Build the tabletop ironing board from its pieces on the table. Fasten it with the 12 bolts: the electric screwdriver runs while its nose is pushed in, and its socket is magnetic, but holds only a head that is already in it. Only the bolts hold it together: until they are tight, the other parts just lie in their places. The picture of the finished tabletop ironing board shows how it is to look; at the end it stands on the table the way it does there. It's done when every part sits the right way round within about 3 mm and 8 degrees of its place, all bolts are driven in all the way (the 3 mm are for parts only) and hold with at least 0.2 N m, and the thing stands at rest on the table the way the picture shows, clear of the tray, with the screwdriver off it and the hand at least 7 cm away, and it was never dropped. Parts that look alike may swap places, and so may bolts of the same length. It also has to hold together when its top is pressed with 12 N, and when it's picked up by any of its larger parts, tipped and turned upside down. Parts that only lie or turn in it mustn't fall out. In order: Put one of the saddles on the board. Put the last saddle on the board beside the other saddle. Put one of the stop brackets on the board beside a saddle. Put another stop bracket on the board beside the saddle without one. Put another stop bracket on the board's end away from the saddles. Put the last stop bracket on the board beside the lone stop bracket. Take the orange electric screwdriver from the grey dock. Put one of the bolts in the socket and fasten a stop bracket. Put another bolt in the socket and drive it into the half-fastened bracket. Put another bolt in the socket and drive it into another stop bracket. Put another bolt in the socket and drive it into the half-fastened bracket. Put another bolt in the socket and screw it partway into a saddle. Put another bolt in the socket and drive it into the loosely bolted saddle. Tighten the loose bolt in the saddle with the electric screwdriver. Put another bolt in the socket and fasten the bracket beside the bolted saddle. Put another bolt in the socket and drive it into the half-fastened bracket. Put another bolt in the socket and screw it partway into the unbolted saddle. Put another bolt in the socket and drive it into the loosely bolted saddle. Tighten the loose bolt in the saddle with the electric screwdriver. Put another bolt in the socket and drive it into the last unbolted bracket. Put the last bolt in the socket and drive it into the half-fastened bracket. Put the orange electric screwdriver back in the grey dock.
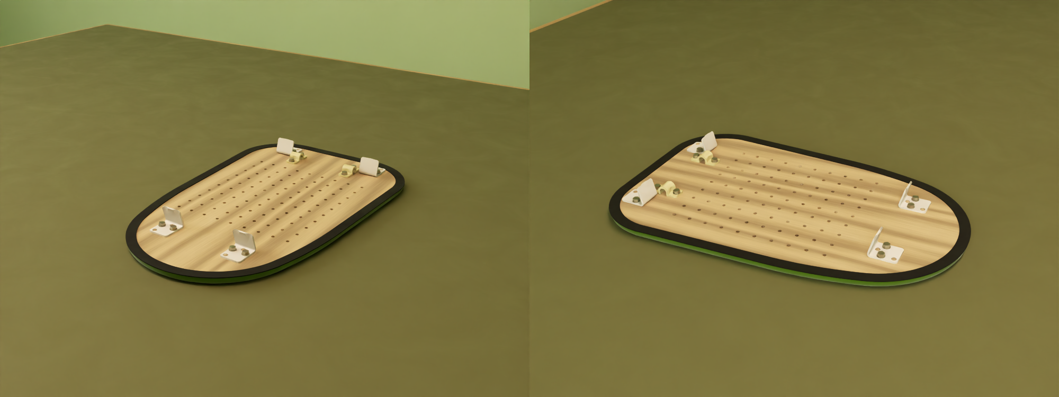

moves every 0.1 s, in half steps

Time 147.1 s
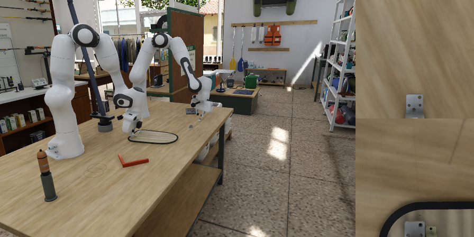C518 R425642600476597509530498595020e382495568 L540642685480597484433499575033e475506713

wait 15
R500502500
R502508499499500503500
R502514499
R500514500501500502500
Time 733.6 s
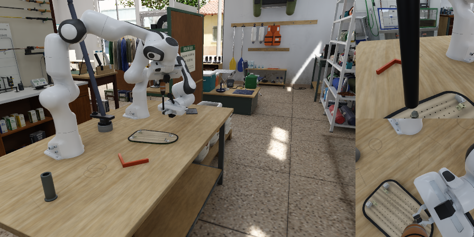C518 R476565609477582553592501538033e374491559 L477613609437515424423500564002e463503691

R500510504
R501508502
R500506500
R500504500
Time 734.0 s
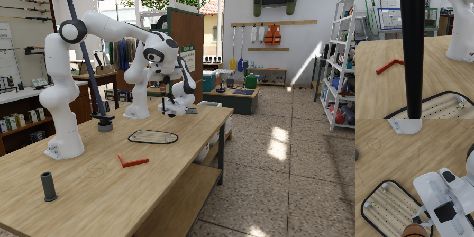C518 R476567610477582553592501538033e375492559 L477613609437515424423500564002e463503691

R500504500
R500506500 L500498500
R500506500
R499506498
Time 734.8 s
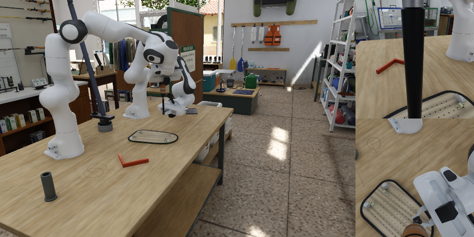C518 R476569610477582553592501538033e375492559 L477613609437515424423500564002e463503691

R499510498 L500496500496500505500
L499496498489500509509
L499496498484500512500
R500506500 L499496498485500513500e521520488
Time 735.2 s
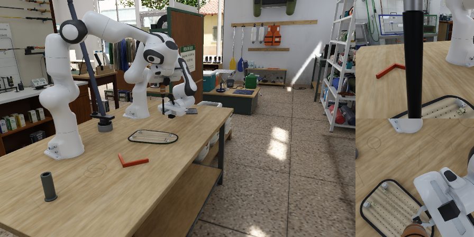C518 R476569610477582553592500538033e375492559 L477613609436507423423500564003e466506690

R500504500 L500498500490500510509
R500498500
R501494502 L500496500
hold
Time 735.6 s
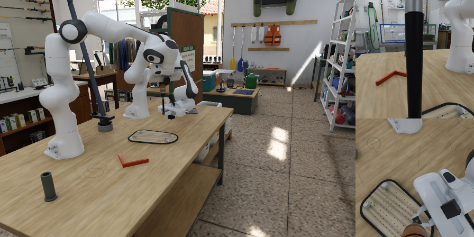C518 R476569610477582553592500538033e375492559 L476613609436501423423499564003e468508688

hold
hold
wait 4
L500500500500500500515
hold
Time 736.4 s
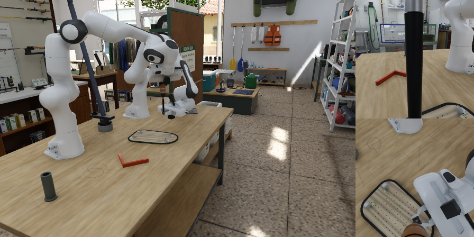C518 R476569610477582553592501538033e375492559 L476613609436501423423499564002e468507688

hold
hold
R500496500
R500488500
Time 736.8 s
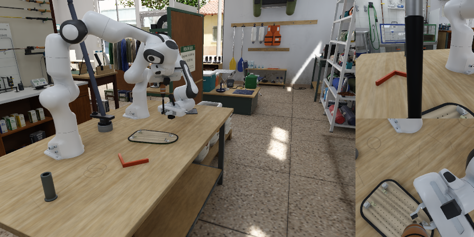C518 R476569610477582553592501538033e375492559 L476613608436501423423499564017e468507688

R500480500
R500476500
R500478500
hold
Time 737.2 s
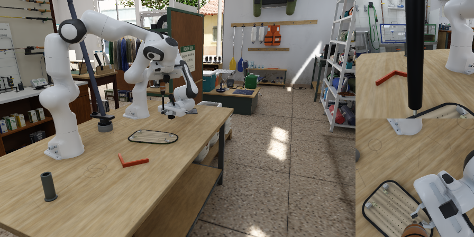C518 R476565610477582553592501538033e374491559 L476613609436501423423499564017e468507688

hold
hold
R500498500
hold
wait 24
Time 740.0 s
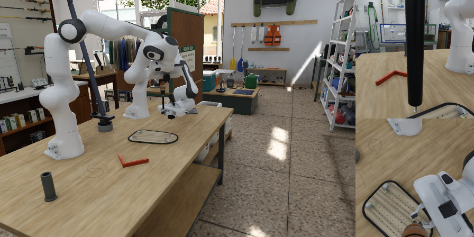C518 R476564610477582553592501538033e374491559 L476613609436501423423499564017e468507688

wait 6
L502500503
L514500517
R496500500 L529500534
R478510510 L542504552501502497500
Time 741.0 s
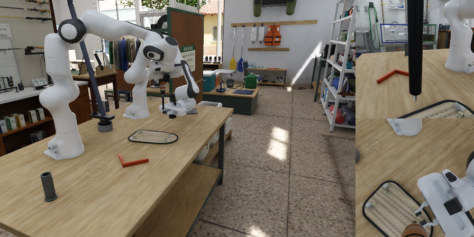C518 R476564610477582553592501538033e374491559 L479613612436501423423499564017e469507690

R455522522499500498500 L540512558508508493497
R431538533 L520530542518520483509
R418544538498500497500 L489546518528532472497
R412550539498502497500 L466556494530538464500
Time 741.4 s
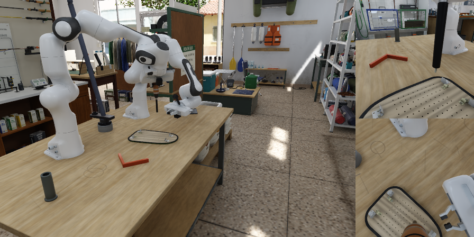C518 R463572616479582553592499538033e364489562 L483619621428517433432500573016e469507690

R413548537 L455558482530540460500
R414552531499502498500 L450556478528540456497
R414554531499500498500 L450556478525538455500
R420556525499500498500 L453558479522538455497
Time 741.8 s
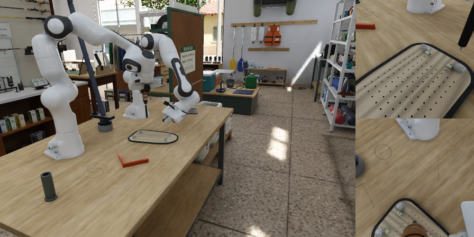C518 R444583624481583553593497537033e352487564 L474631617423550461455500589008e462507683

R432556518 L454560480517534458500
R453554511 L469556486511524471500
R472552507 L483548494506514483500
R488544503500500500500 L494538497
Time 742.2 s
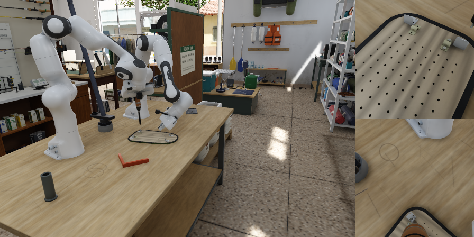C518 R433595627482583553593497537033e350487565 L468642615430569480473499596001e459509676

R496532500 L496526498
R500516500 L500518500
R500504500 L500512500
hold
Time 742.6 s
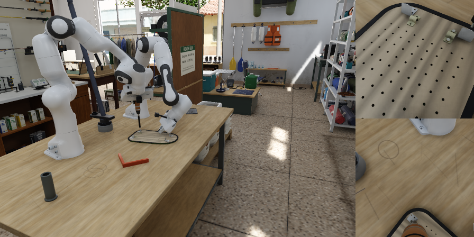C518 R433600627482583553593497537033e353488566 L468647614431569481473500596001e460512674

L498504501
L500504500
L500506500
L500506500
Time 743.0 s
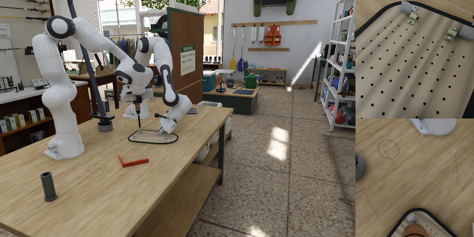C518 R433600627482583553593497537033e353488566 L468647614431570481473500596001e460512673

hold
L498506501
L498508501
hold
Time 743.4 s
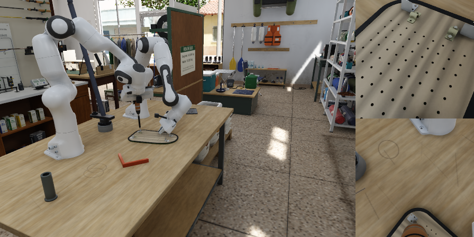C518 R433600627482583553593497537033e353488566 L468647614432570480473501596001e460512673

hold
hold
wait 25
R497502506
R492504514 L498508501
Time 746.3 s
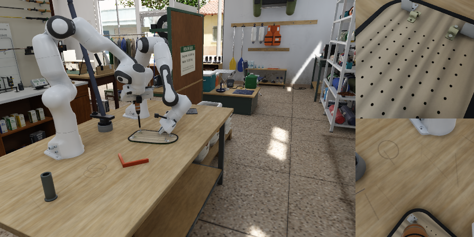C518 R432600628482583553593497537033e353488566 L468648614432571480473501596001e460512673

R492508514
R496512509
R499516503
R500516500
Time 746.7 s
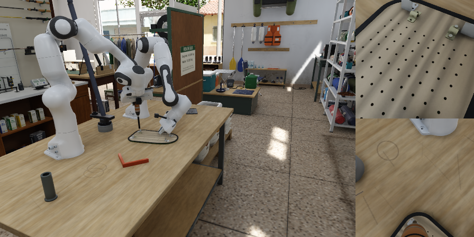C518 R432603630482583553593497537033e355488566 L468648614432571480473502596001e460512673

R502514499 L498510501
R503510498
hold
R502500499
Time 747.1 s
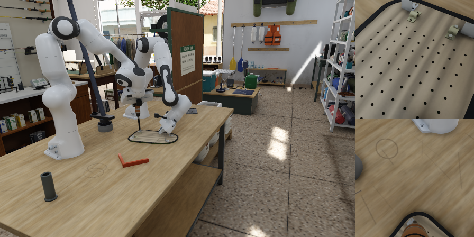C518 R432605629482583553593497537033e358488567 L468648614432571480473502596001e460512673

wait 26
R500500500
R502502499
R502504499
hold
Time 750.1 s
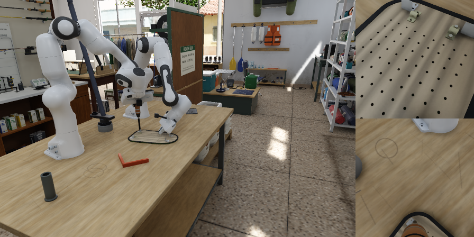C518 R432606629482583553593497537033e359488567 L468648614432571480473502596001e460512673

R500504500
R500506500499500498500
hold
R500500500
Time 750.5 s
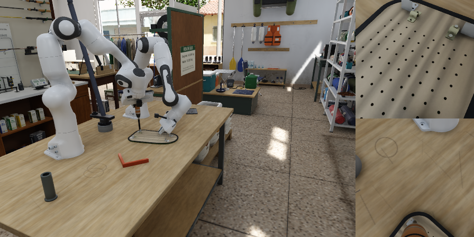C518 R432607629482583552593497537033e359488567 L468648614432571480473502596001e460512673

hold
hold
hold
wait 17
R500500500
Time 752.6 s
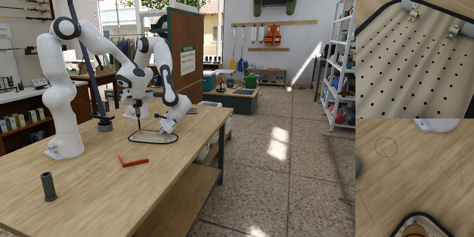C518 R432607629482583552593497537033e359488567 L468648614432571480473502596001e460512673

R500502500
R500502500
R500504500
R500506500
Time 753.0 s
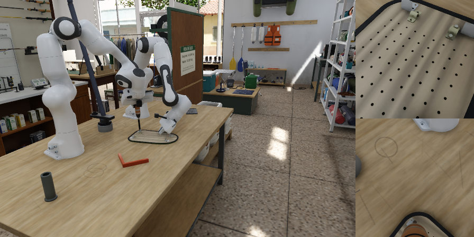C518 R432607629482583552593497537033e360488567 L468648614432571480473502596001e460512673

R500508500
hold
R500506500
hold
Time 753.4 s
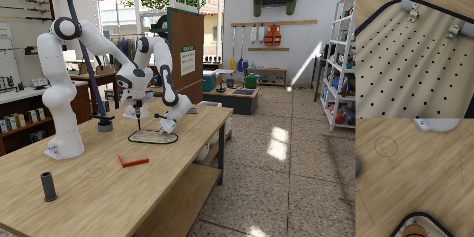C518 R432607629482583552593497537033e360488567 L468648614432571480473502596001e460512673

R499506498
hold
R499508498
R502508499
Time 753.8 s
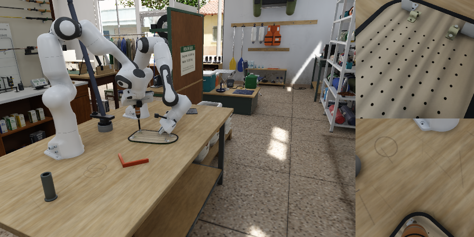C518 R432608629482583553593497537033e360488567 L468648614432571480473502596001e460512673

hold
R501506502
hold
R498506501
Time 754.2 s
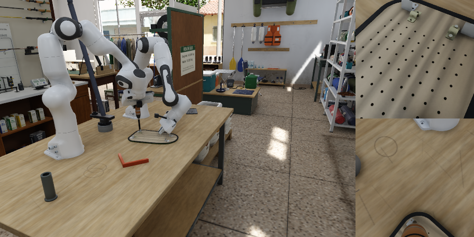C518 R432608629482583552593497537033e361489567 L468648614432571480473502596001e460512673

hold
hold
R499508498
hold
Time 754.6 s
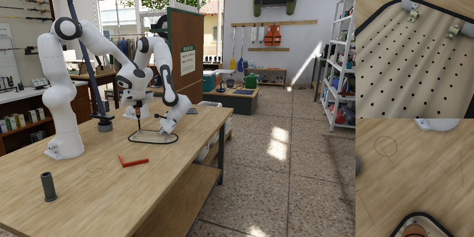C518 R432608629482583552593497537033e361489567 L468648614432571480473502596001e460512673

hold
hold
hold
R500508500
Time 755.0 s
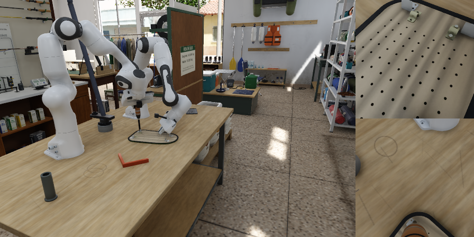C518 R432608629482583553593497537033e361489567 L468648614432571480473502596001e460512673

hold
hold
hold
hold
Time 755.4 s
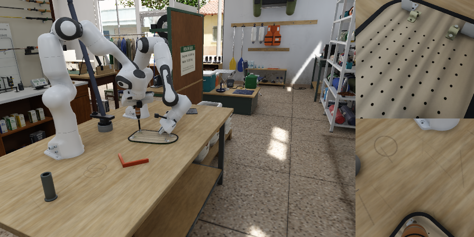C518 R432608629482583553593497537033e361489567 L468648614432571480473502596001e460512673

hold
hold
hold
hold
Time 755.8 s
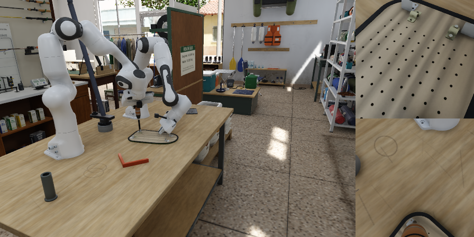C518 R432609629482583553593497537033e361489567 L468648614432571480473502596001e460512673

R500508500
hold
hold
hold
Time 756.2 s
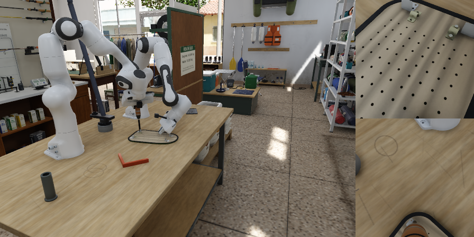C518 R432609629482583553593497537033e362489567 L468648614432571480473502596001e460512673

hold
hold
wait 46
R497502499
R497494499
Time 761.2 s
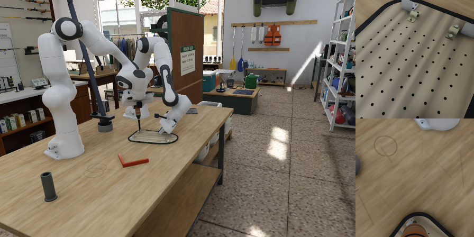C518 R432608629482583553593497537033e361489567 L468648614432571480473502596001e460512673

R497486499
R498480501
R498466501
R499456498
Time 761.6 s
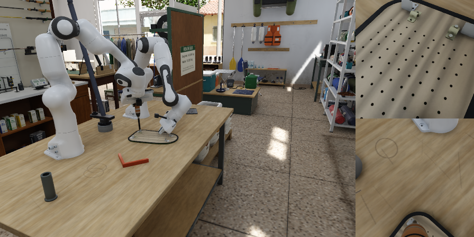C518 R432604629483583552593496537033e356488566 L468648614432571480473502596001e460512673

R500454493 L499504503
R505462488 L499492503
R506474487 L510474506
R502488492 L528452509501500502500
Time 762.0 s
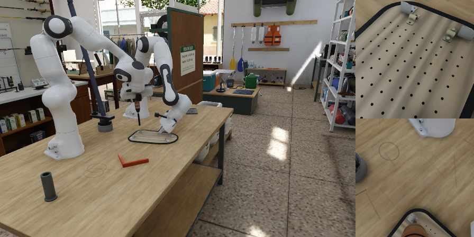C518 R432597628483583552593496536033e350487566 L468646615431570481473500596001e459511674

L550444522502508496508
R500500500 L562452540503520489500
L571468558504530484500
L573480571503538477500
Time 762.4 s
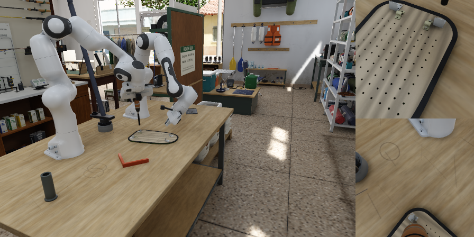C518 R432596627482583552593497537033e350487565 L481636623435575490486500599007e458505681

L575488577501542474500
L575492581499544475500
L573492582499542475500
L570492584497542474500
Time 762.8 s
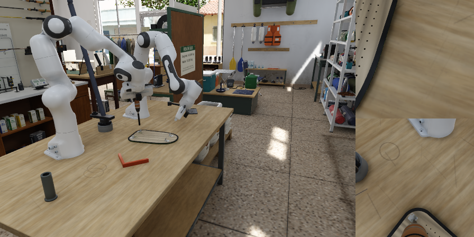C518 R432596627482583552593497537033e350487565 L496633640449586508516501599007e457502686

L566492586495540475500
L563496593494538478500
L559496593492536479500
L554498593491536480500
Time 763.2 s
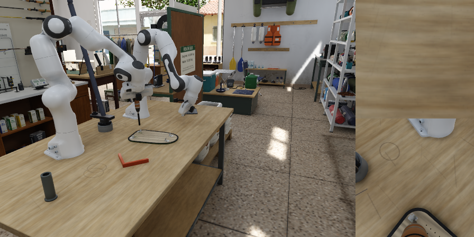C518 R432596627482583552593497537033e350487565 L509632656465593515541501591007e455498693

L548500595491534480500
L543500598490530483500
L538500598491528484500
L533500601489528485500
